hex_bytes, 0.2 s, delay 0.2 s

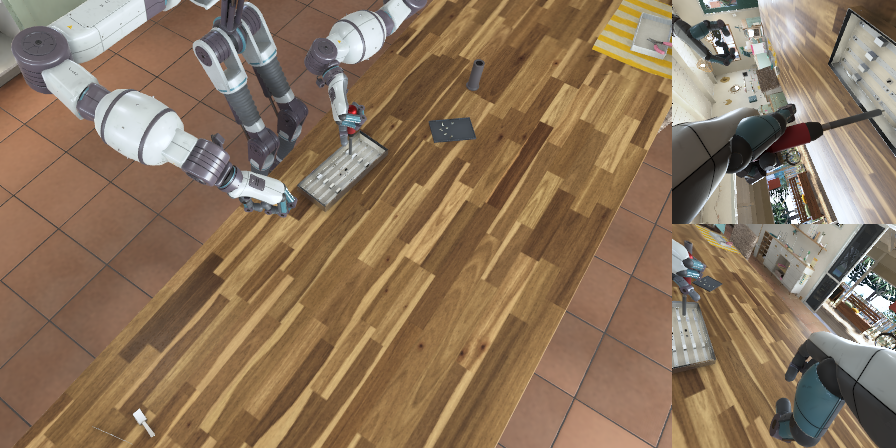R -169 1184 745, 0 100 0, 100 0 -8, 17, tips 25 32 133, 26 85 135, 9 55 93. L 108 1235 1083, 88 39 -27, 30 0 96, 0, tips 84 -118 98, 31 -41 84, 7 -41 73. Base. Camera 1469, 0 86 51, 100 0 0

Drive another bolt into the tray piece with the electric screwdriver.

800800800800800800DAD8008008008008008008008008008D97EC844800800800FFF800800800800800800800800800800800800
